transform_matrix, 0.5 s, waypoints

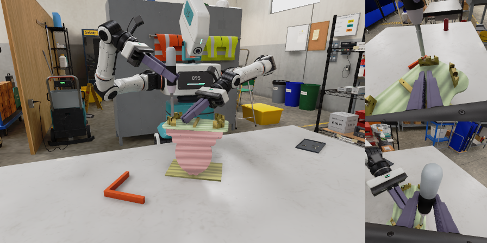R 589 -238 345, 41 72 -55, 87 -50 0, 32. L 566 -189 195, 30 -82 -49, -94 -34 -1, 5. Base. Camera 1328 -427 409, -92 27 -27, 29 96 0
right matrix: 0.277 0.867 0.414 0.589 0.478 -0.498 0.723 -0.238 0.833 -0.003 -0.553 0.345; gripper: 0.032
left matrix: 0.160 -0.941 0.299 0.566 -0.460 -0.339 -0.821 -0.189 0.873 -0.007 -0.487 0.195; gripper: 0.005
base: 0.000 0.000 0.000

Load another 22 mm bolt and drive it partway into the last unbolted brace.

right matrix: 0.278 0.867 0.413 0.589 0.478 -0.498 0.723 -0.238 0.833 -0.003 -0.553 0.337; gripper: 0.000
left matrix: 0.166 -0.941 0.294 0.565 -0.473 -0.337 -0.814 -0.188 0.865 -0.004 -0.502 0.188; gripper: 0.007
